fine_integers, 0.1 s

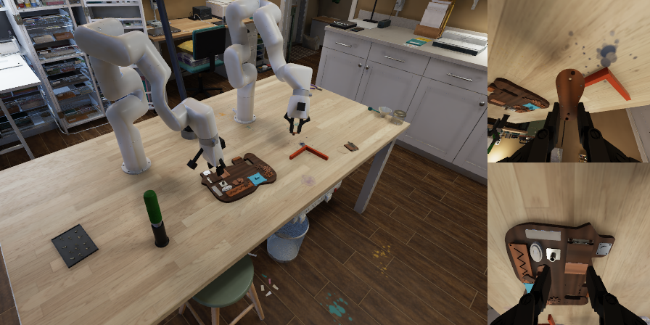R 387 -126 94, 0 16 -99, -100 2 0, 51. L 421 327 114, 30 -41 -86, 67 73 -11, 25. Camera 1099 -631 826, -57 53 -63, 66 75 2
38675,-12632,9370,-21193,21563,1687,5133,42119,32743,11380,9353,24964,-3969,2502

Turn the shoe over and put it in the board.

41830,-11578,11022,-21261,18417,4044,2754,42243,29144,12293,6897,24916,-6335,1348
